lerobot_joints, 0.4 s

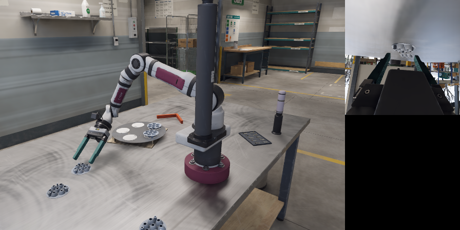R joints -11 64 84 45 77 14, 389 281 38, -24 80 -55, -96 -29 0, 68. Camera -425 704 510, 61 -72 -33, -77 -64 -1
{"j1.pos": -10.9, "j2.pos": 64.2, "j3.pos": 84.1, "j4.pos": 44.9, "j5.pos": 76.8, "j6.pos": 13.5, "grip.pos": 85}

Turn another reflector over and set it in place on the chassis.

{"j1.pos": -10.8, "j2.pos": 64.8, "j3.pos": 83.9, "j4.pos": 45.3, "j5.pos": 76.8, "j6.pos": 12.9, "grip.pos": 85}
